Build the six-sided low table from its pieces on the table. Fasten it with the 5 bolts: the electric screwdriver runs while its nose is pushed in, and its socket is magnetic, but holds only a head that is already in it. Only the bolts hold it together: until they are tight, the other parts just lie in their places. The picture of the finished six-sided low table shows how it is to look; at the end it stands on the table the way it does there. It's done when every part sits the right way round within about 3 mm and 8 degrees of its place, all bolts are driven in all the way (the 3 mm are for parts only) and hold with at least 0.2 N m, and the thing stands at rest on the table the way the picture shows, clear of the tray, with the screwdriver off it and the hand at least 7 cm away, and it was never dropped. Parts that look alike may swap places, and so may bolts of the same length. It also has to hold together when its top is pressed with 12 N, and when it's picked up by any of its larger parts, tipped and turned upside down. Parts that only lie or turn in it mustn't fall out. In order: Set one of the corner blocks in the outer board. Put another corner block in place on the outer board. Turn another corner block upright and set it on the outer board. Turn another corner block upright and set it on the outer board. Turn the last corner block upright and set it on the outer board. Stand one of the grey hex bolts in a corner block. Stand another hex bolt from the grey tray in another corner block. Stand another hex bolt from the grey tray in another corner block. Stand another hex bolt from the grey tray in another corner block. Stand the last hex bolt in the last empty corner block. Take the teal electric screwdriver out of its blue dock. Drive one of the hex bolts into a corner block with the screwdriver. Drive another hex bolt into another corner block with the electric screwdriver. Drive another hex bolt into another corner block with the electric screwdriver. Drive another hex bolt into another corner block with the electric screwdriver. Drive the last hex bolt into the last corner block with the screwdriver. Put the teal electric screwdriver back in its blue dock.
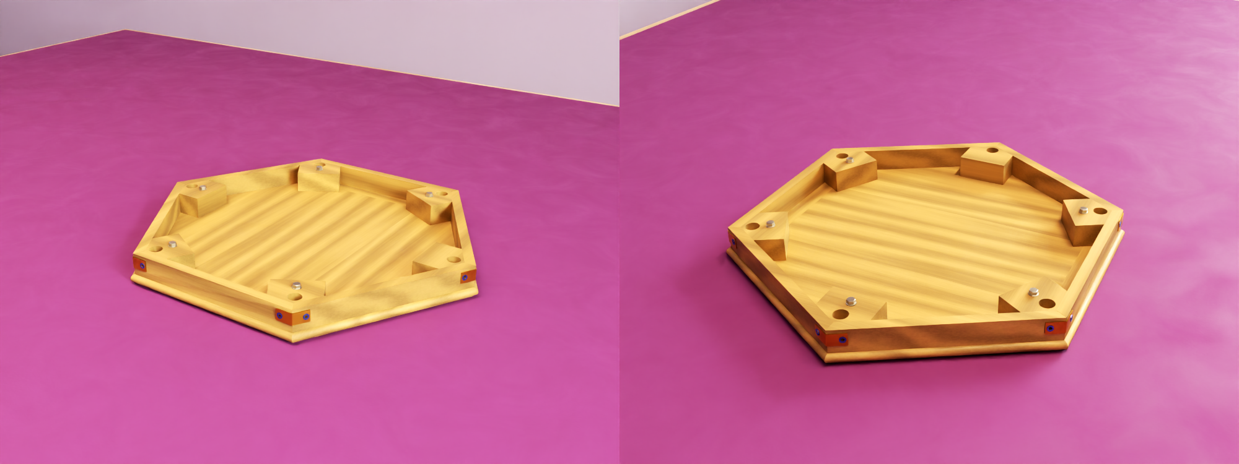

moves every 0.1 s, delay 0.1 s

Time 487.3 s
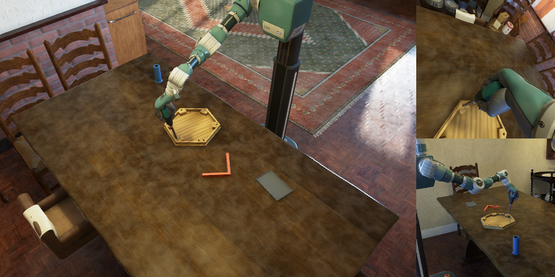C546 R443767539520598495403519487026t516525624i524565625m506567625r490543556l478542551e495718621

R482506506494492487500t501530489
R483507505494494486500
R485507505494495487500
R493505503496497492500
R500502502t501529490
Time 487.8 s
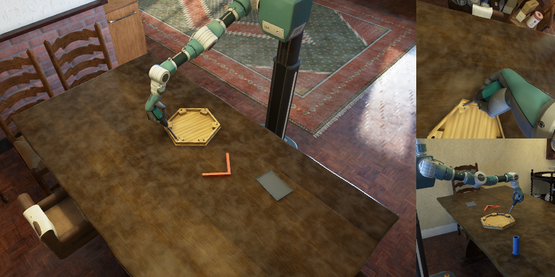C546 R435770542542590490411538474025t515526624i524565625m506567625r490543556l478542551e492705616

hold
hold
R503499502
R502497501
R504495500500500503500
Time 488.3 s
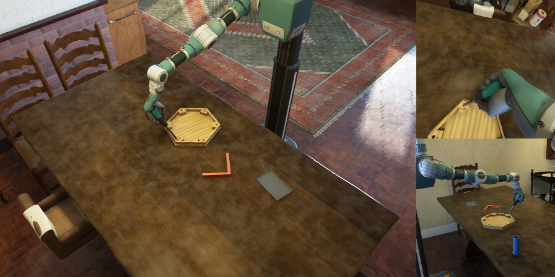C546 R435770542542590490411538474026t515525624i524565625m506567625r490543556l478542551e493704615

R511493499501500506500
R515493501501500509500
R518491499501500511500e499524518
R521490497502500512500
R523490496502500513500
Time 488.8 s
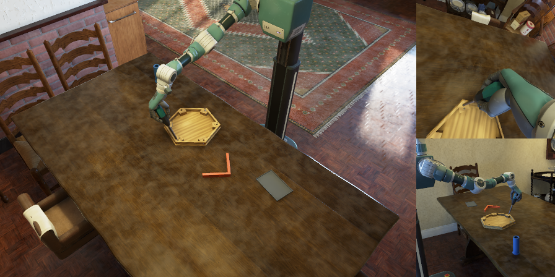C546 R441767541527596492406524475025t515526624i524565625m506567625r490543556l478542551e492718625

R524490496502499514500
R524491496502499514500
R523491496502500513500
R517491498502500509500
R508489499501500505500
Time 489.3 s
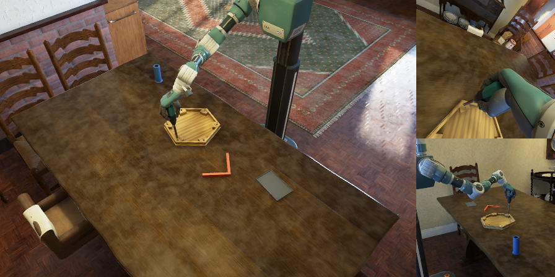C546 R451763539504600495403502475025t515525624i524564625m506567625r490543556l478542551e495725628

R502488500
R501488501
R504490505
R508494510
R511496515
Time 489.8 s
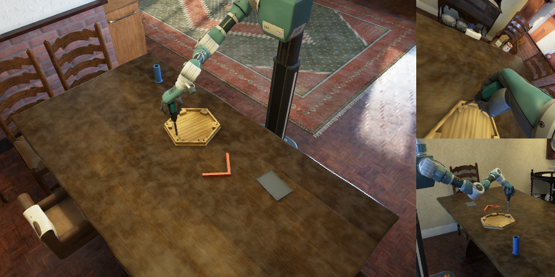C546 R453759541502600496403501475025t515525624i524564625m506567625r490543556l478542551e494726630

R512497517
R512497516
R511498514e497504512
R508498510
hold
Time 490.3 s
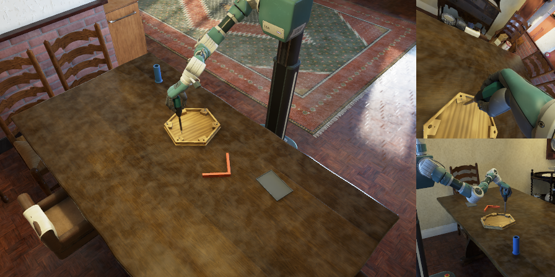C546 R457758549502600496403501475025t515525624i524564625m506567625r490543556l478542551e493729638

hold
hold
R502498500
hold
hold
Rt502529490
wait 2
